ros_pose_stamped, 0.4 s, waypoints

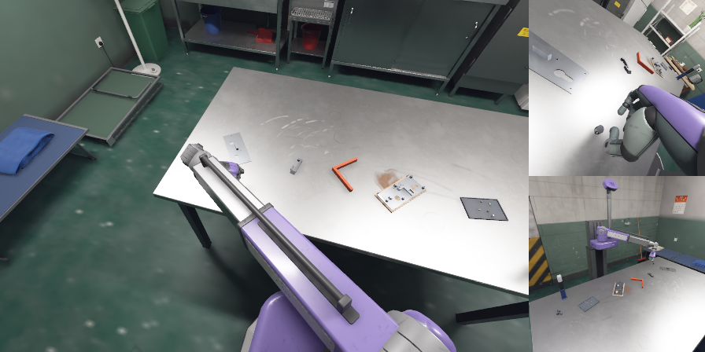R 535 494 43, 0 0 -100, 50 -86 0, 10, tips 17 27 104, 18 69 106, 7 36 86, -9 31 78, -18 32 70. Base. Head 17 55. Camera 23 197 893, 55 16 -82, 29 -96 0
pose: {position: {x: 0.5348, y: 0.4936, z: 0.0432}, orientation: {x: 0.965, y: 0.261, z: -0.002, w: 0.001}}
gripper: {position: 0.0100}
thumb: {thumb_x: 0.0174, thumb_y: 0.0271, thumb_z: 0.1037}
index: {index_x: 0.0176, index_y: 0.0685, index_z: 0.1056}
middle: {middle_x: 0.0066, middle_y: 0.0357, middle_z: 0.0863}
ring: {ring_x: -0.0085, ring_y: 0.0313, ring_z: 0.0783}
little: {little_x: -0.0183, little_y: 0.0324, little_z: 0.0703}
base: {forward: 0.0000, left: 0.0000, turn_left: 0.000}
head: {pan: 0.298, tilt: 0.960}

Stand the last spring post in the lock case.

pose: {position: {x: 0.5356, y: 0.4913, z: 0.0440}, orientation: {x: 0.965, y: 0.261, z: -0.003, w: 0.000}}
gripper: {position: 0.0098}
thumb: {thumb_x: 0.0178, thumb_y: 0.0275, thumb_z: 0.1042}
middle: {middle_x: 0.0066, middle_y: 0.0354, middle_z: 0.0867}
ring: {ring_x: -0.0086, ring_y: 0.0314, ring_z: 0.0781}
little: {little_x: -0.0181, little_y: 0.0325, little_z: 0.0707}
base: {forward: -0.0038, left: 0.0068, turn_left: -0.001}
